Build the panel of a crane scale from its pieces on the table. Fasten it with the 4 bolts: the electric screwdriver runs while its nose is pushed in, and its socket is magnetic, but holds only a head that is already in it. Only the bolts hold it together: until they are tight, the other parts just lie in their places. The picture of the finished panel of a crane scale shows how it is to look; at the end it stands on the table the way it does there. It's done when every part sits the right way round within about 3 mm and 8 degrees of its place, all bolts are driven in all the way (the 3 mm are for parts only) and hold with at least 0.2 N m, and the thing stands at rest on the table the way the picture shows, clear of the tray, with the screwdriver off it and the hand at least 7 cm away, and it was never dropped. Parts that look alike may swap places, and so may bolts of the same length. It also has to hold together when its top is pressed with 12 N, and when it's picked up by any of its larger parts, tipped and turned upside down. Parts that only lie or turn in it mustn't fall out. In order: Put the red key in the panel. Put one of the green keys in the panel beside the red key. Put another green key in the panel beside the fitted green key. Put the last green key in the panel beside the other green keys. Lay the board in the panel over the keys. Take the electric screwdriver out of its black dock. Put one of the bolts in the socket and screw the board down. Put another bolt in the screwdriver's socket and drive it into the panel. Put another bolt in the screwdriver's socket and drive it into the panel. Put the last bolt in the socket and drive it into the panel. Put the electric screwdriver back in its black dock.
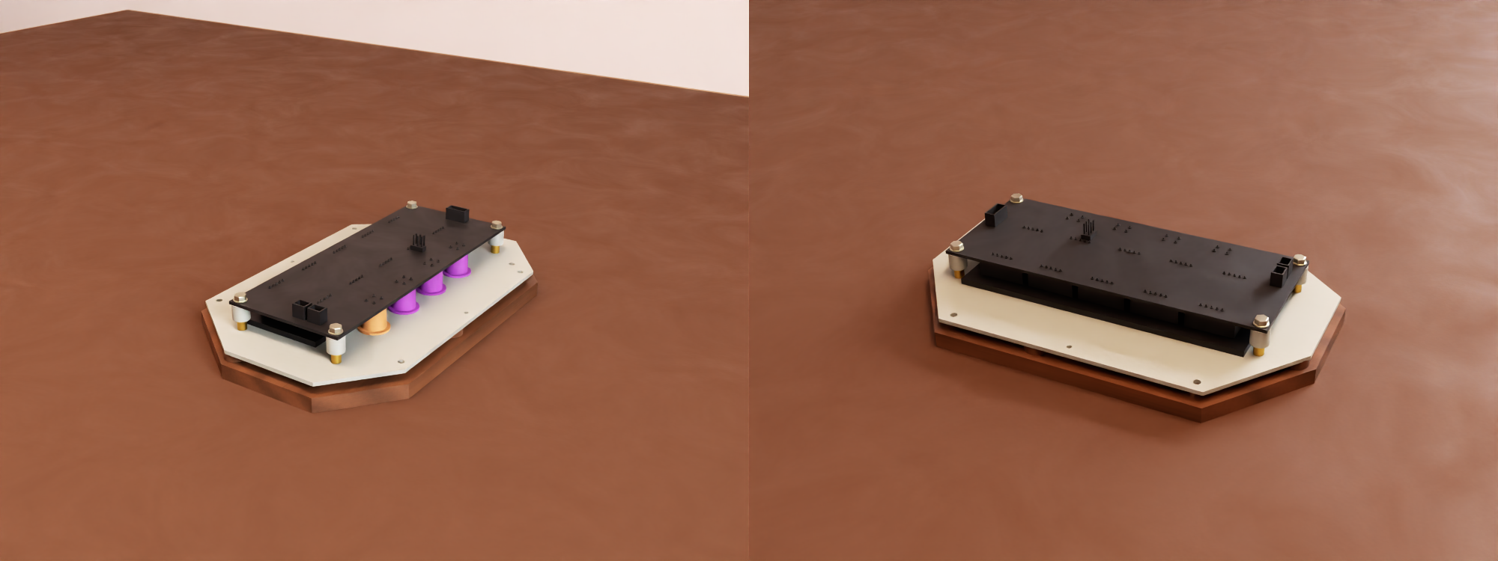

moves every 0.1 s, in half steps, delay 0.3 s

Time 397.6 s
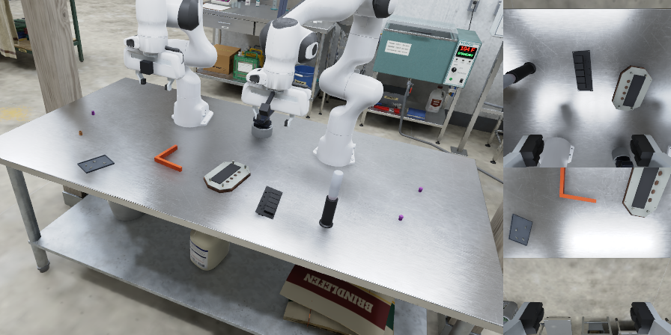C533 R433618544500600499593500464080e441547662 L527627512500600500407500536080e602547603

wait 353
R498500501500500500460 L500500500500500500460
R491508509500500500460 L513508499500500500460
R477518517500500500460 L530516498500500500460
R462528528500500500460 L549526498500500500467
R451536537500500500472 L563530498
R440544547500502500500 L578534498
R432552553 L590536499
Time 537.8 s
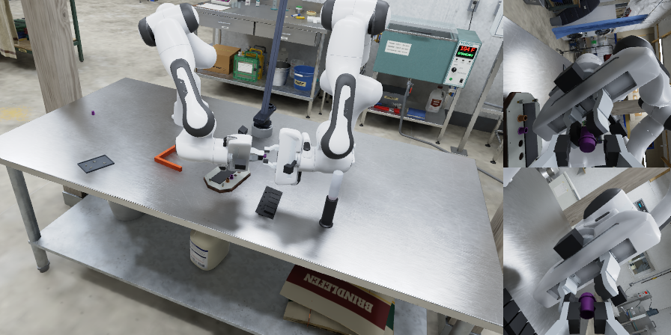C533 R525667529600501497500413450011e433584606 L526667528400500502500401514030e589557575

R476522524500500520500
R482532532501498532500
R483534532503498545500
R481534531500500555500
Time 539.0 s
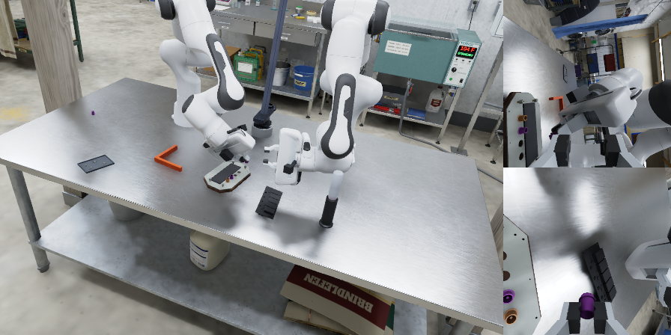C533 R510683545568574498562441448011e446565622 L526667528400500502500401514030e589557575

R488526523498500549500
R488524521500498544500
R486524522501498541500
R484528523499500536500
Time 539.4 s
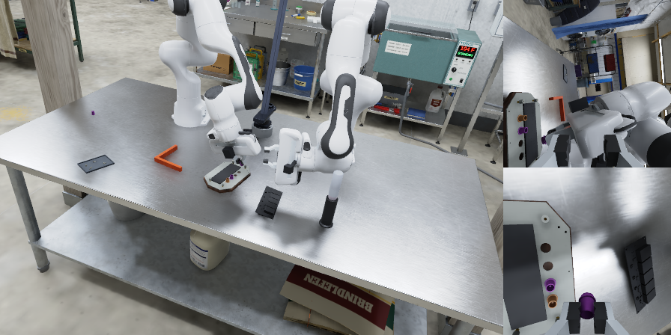C533 R507690550534594499580470448011e456563627 L526667528400500502500401514030e589557575

R485532524498500529500
R486534522500500520500
R493528514500500511500
R496520506
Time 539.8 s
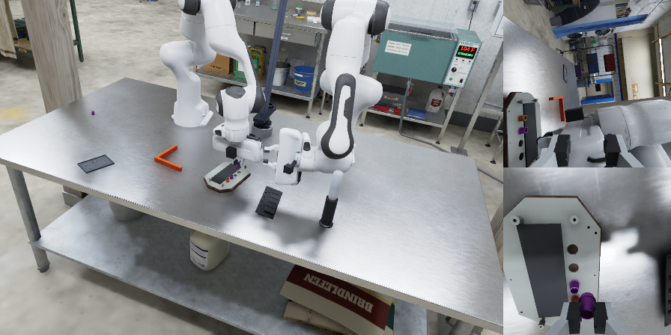C533 R503696556505600499585495448011e467564631 L526667528400500502500401514030e589557575

hold
hold
hold
hold
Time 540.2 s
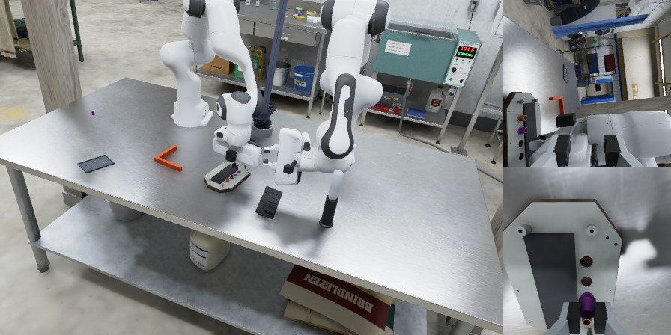C533 R502700557500600499586499448011e469566630 L526667528400500502500401514030e589557575

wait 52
R500502500
R498510501
R498518501
R498522501
R500518500
R500512500
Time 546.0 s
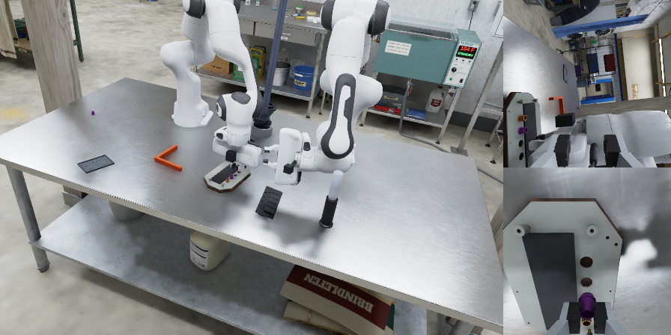C533 R502701557500600499586499448011e470566629 L526667528400500502500401514030e589557575

R500508500
R500506500
R500506500
R500506500
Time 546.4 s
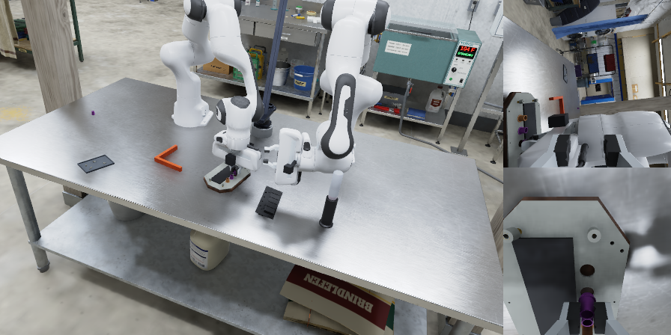C533 R502705557500600499586499448011e471568627 L526667528400500502500401514030e589557575

hold
R500504500
R500504500
R500506500
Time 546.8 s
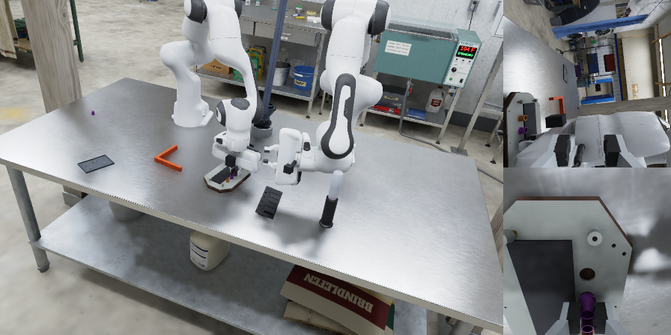C533 R502706557500600499586499448011e471569627 L526667528400500502500401514030e589557575

hold
hold
hold
hold
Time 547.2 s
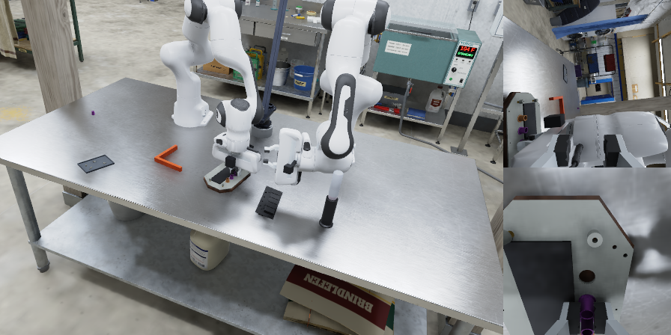C533 R502707557500600499586499448011e471570626 L526667528400500502500401514030e589557575

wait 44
R500502500500500500514
R500502500500500500510
hold
hold
hold
R500496500
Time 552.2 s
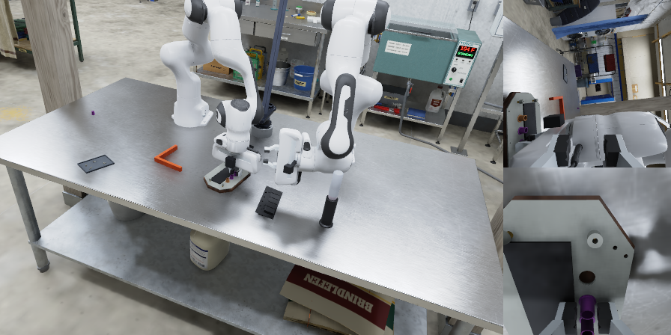C533 R502707557500600499586499448021e471570626 L526667528400500502500401514030e589557575

R500490500
R500482500
R500476500500500500512
R490472502
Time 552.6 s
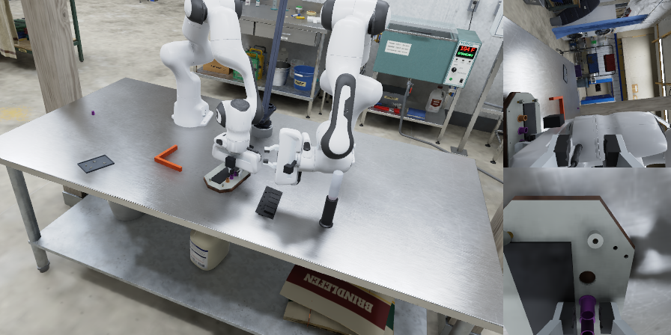C533 R502707557500600499586499448021e471570626 L526667528400500502500401514030e589557575

R473472508
R446476516
R421484525
R404490530
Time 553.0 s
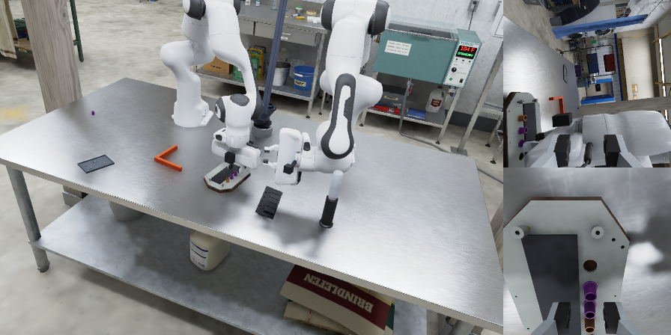C533 R500702558500600499586499448033e470567629 L526667528400500502500401514030e589557575

R396494532
R393494531
R393494531
R394496532
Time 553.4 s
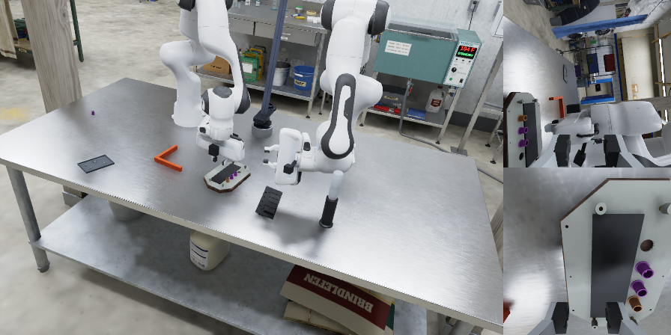C533 R480698564500600498586499448033e460559634 L526667528400500502500401514030e589557575

R394500532
R394500532
R393500531
R391500531
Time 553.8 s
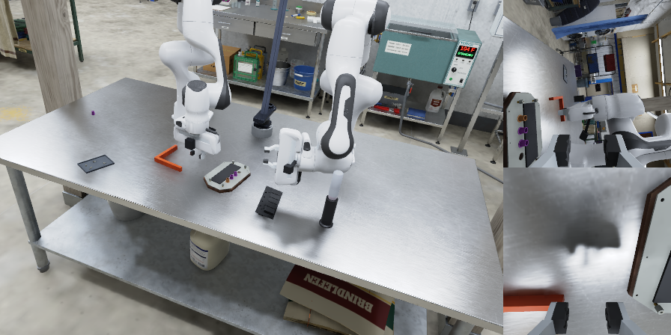C533 R460697570500600498586499448033e453556637 L526667528400500502500401514030e589557575

R392502533
R396500536
R398500542
R398498546
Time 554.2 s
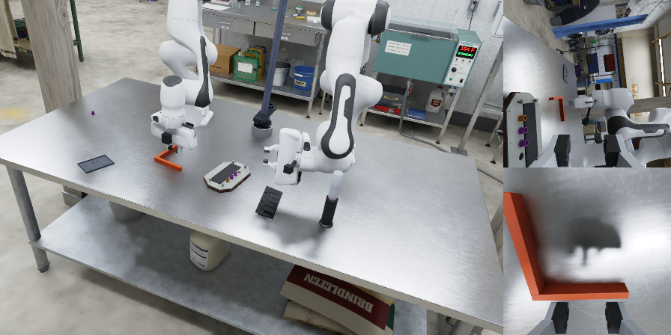C533 R435697578500600498586499449033e443554641 L526667528400500502500401514030e589557575

R397498549
R399498552
R400498556
R402500560
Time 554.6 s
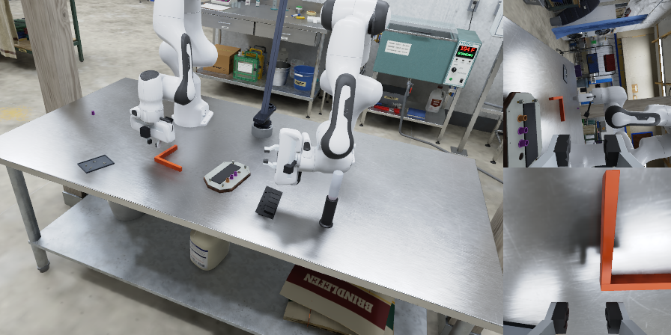C533 R415697586500600499586499449033e437552644 L526667528400500502500401514030e589557575

R405502562
R411502566
R416500573
R420500576
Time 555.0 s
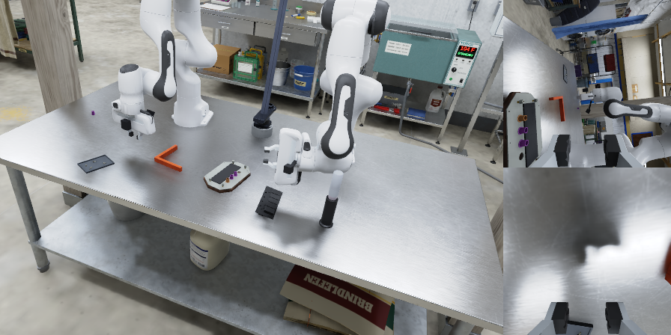C533 R394697598500600499586499449033e430552648 L526667528400500502500401514030e589557575

R422500579
R423500583
R426500584
R428500583
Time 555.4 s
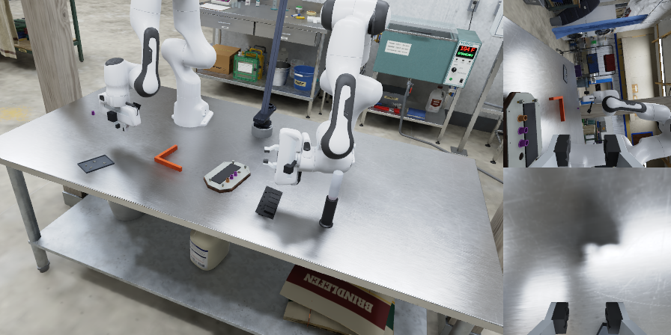C533 R374696616500600499586500449033e423551653 L526667528400500502500401514030e589557575

R428500583
R427500586
R428500587e472508502
R425498586
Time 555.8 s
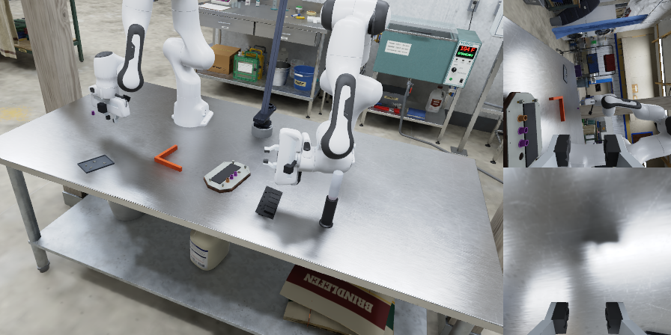C533 R359696634499600499586500449033e418552656 L526667528400500502500401514030e589557575

R424500585
R424502585
R427504581
R434502573
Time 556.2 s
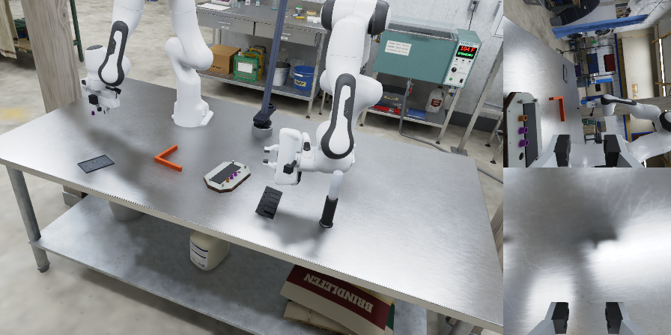C533 R343696653499600499586500449033e411554657 L526667528400500502500401514030e589557575

R446502561
R461508546
R476516530
R489516514
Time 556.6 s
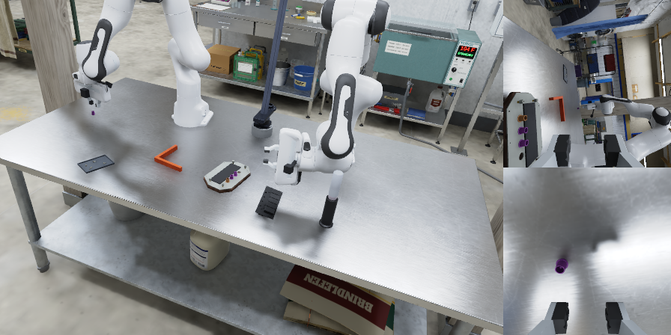C533 R330696667500600499586500448033e404557658 L526667528400500502500401514030e589557575

hold
R498500501
hold
hold
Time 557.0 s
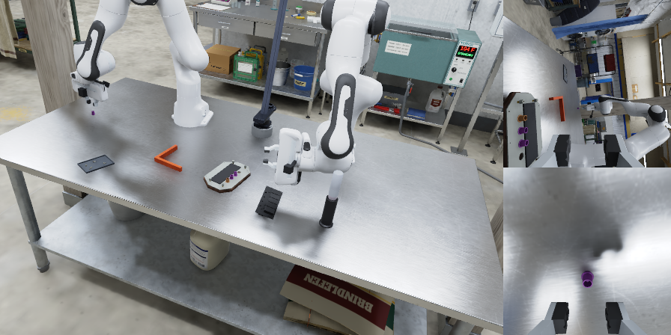C533 R326699673500600500586500448033e398560658 L526667528400500502500401514030e589557575

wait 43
R500510500
R501524497
R502538495
R502540495
R501536497
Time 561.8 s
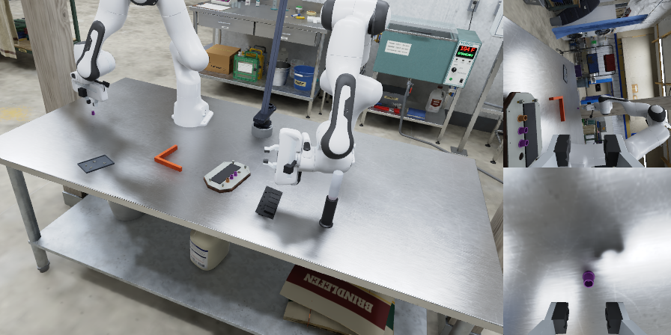C533 R326700673499600500586501448033e397562657 L526667528400500502500401514030e589557575

R500526500
R500514500
hold
R500500500
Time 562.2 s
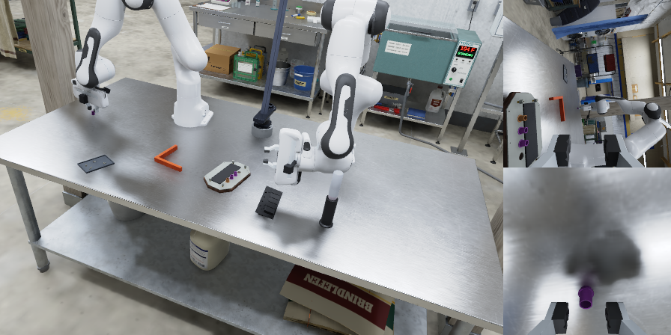C533 R326708672499600500586501448033e392565656 L526667528400500502500401514030e589557575

hold
R500500500500500500466
hold
hold
hold
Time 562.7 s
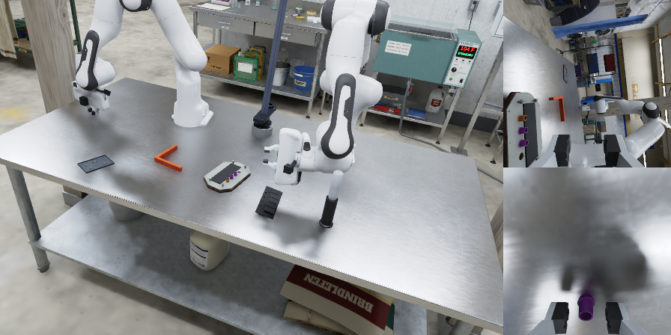C533 R326709672499600500586501448033e390567656 L526667528400500502500401514030e589557575

hold
hold
hold
hold
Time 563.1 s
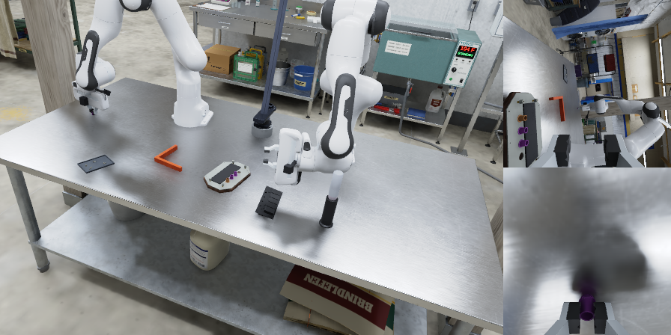C533 R326709672499600500586501448011e390567656 L526667528400500502500401514030e589557575

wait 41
R500498500
R500482500
R502464499
R515454484
R534456463
R553464441
R568476428
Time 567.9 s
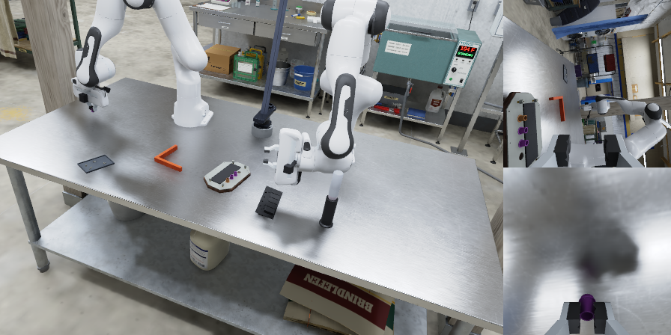C533 R327704672499600500585501448011e393564656 L526667528400500502500401514030e589557575

R577486417
R578492415
R577494413
R575494414
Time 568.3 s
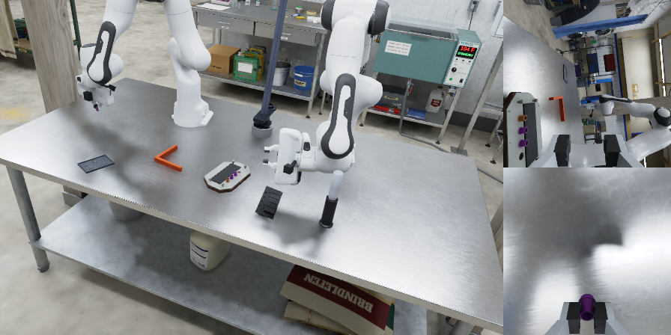C533 R339698659498600500585501448011e406557657 L526667528400500502500401514030e589557575

R576498415
R579502416
R579502416
R577498417
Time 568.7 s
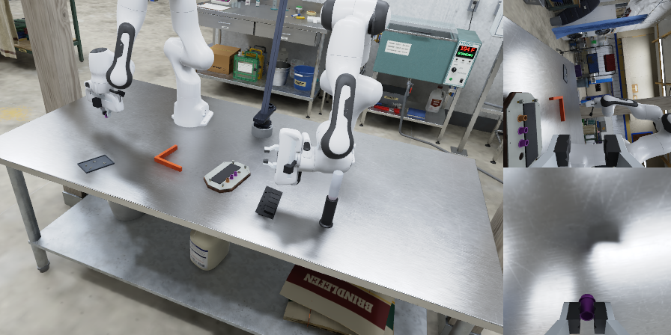C533 R355696640499600500585501448011e416553656 L526667528400500502500401514030e589557575

R577498422
R577498423
R581500426
R584500427
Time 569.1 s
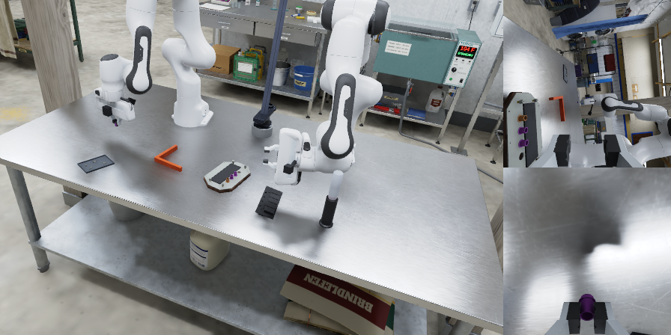C533 R374697620499600500585501448011e423551654 L526667528400500502500401514030e589557575

R588498432
R592496432
R595498438
R596498441
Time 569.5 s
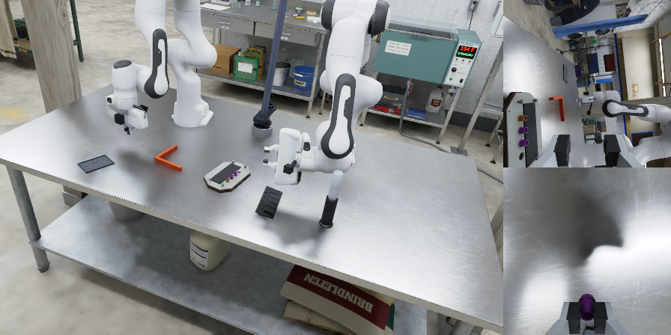C533 R389697607499600499585501448011e427551651 L526667528400500502500401514030e589557575

R597498443
R598498445
R599498453
R602496458
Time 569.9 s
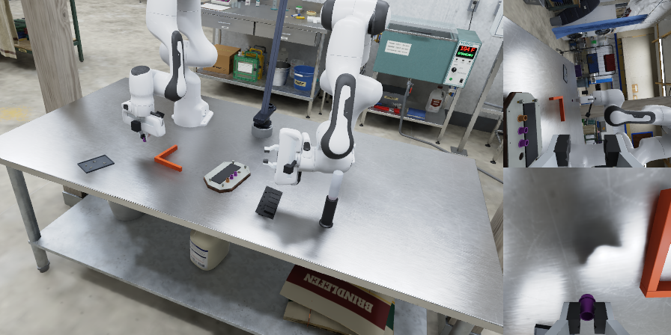C533 R409697594499600499585500448011e433551648 L526667528400500502500401514030e589557575

R604498462
R606500468
R608502471e542508486
R608502471
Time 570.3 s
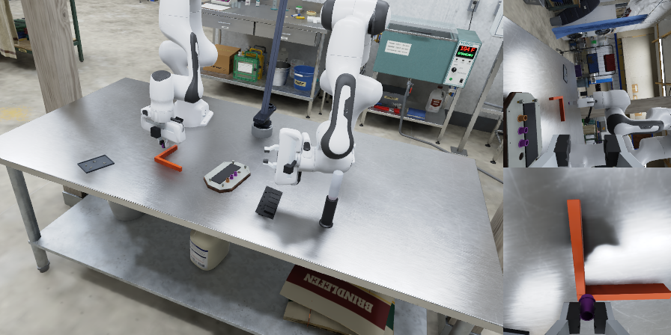C533 R434696583499600499585500448011e441552645 L526667528400500502500401514030e589557575

R609500469
R611498468
R611498468
R608500467
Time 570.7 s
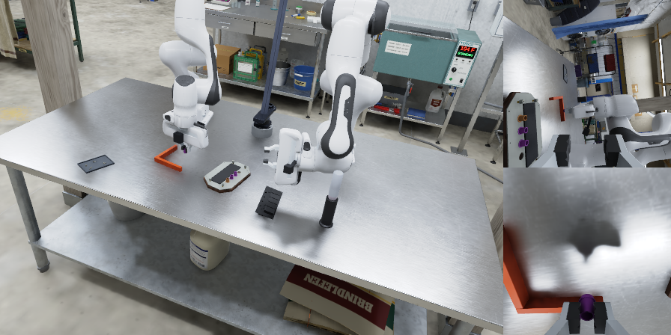C533 R454697578500600499585500448011e448553642 L526667528400500502500401514030e589557575

R607500469
R608500471
R604502473
R596504474
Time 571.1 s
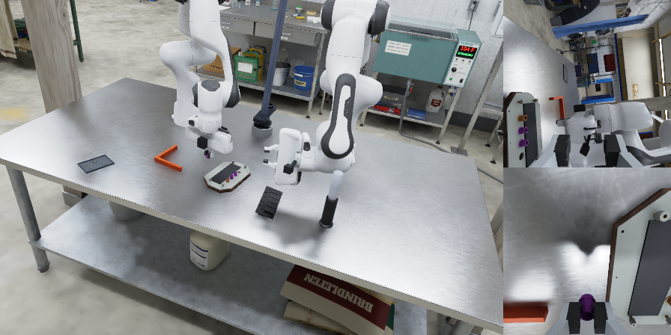C533 R477697571500600499585500448011e456556639 L526667528400500502500401514030e589557575

R582506478
R565510484
R537514490
R515518495
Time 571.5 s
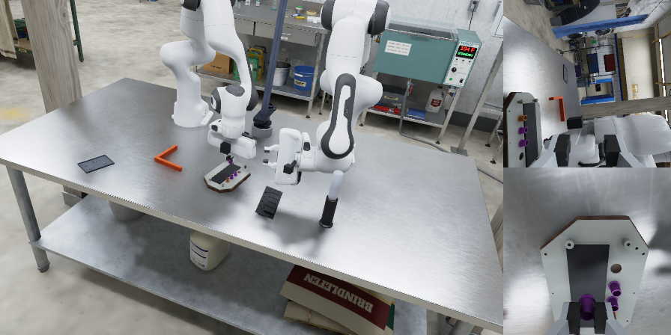C533 R501697565500600499585500448011e466562634 L526667528400500502500401514030e589557575

R503514497
hold
R500500500
hold
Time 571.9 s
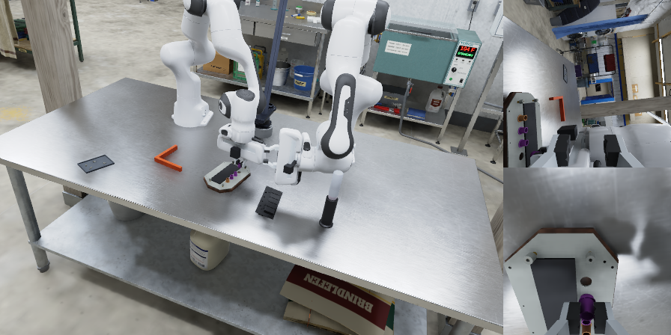C533 R506700563500600499585499448011e469564632 L526667528400500502500401514030e589557575

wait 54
R500502500
R498508501
R497514503
R499516503
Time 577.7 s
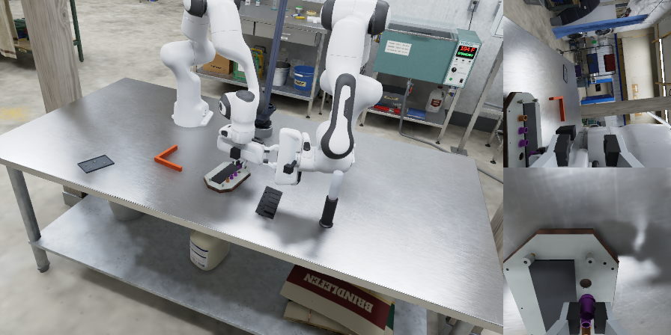C533 R506701563500600499585499448011e470565631 L526667528400500502500401514030e589557575

R500514500
R499512498
R499508498
R500506500
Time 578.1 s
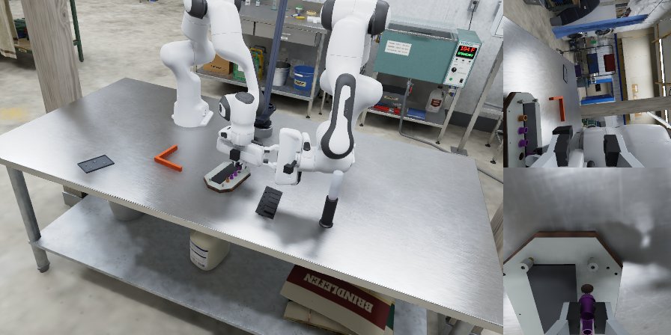C533 R506703564500600499586499448011e471566630 L526667528400500502500401514030e589557575

R500506500
R500506500
R500504500
R500504500
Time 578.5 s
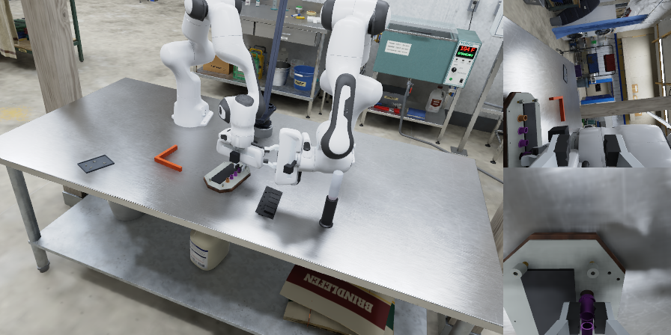C533 R506705563500600499586499448011e471567629 L526667528400500502500401514030e589557575

R500506500
R500506500
R500504500
hold
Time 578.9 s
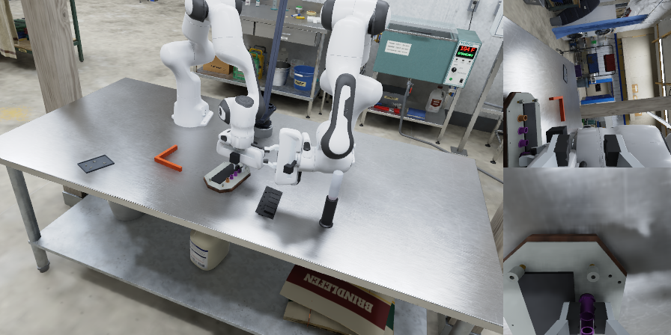C533 R506706564500600499586499448011e471568628 L526667528400500502500401514030e589557575

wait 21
R500502500500500500515 L504500498
R500502500500500500510 L511500500
L519500498
L528500498
